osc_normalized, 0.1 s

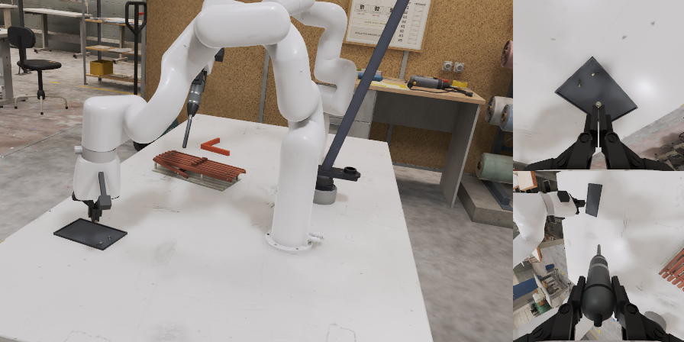R 397 128 354, -6 65 -76, 7 -76 -65, 35. L 518 499 78, 13 -9 -99, 77 63 4, 2. Camera -16 1429 593, 15 -93 -35, -97 -20 10

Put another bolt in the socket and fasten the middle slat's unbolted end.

[0.000, 0.000, 0.000, 0.000, 0.000, 0.000, 0.55, -0.016, -0.015, 0.014, 0.020, -0.009, -0.119, 1.00]
